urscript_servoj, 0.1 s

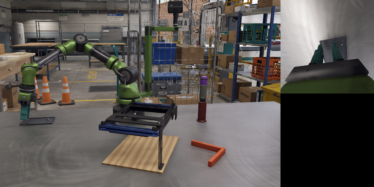R joints -15 -57 -121 91 -79 68 -153, -315 -400 38, -12 -11 -99, -70 71 0, 30. Camera 859 -1052 431, -58 78 -22, 80 60 0
servoj([-0.2555, -0.9925, -2.1116, 1.5815, -1.3757, 1.1788, -2.6621])
rq_move(174)

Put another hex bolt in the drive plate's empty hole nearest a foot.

servoj([-0.2571, -0.9960, -2.1139, 1.5797, -1.3774, 1.1767, -2.6610])
rq_move(220)
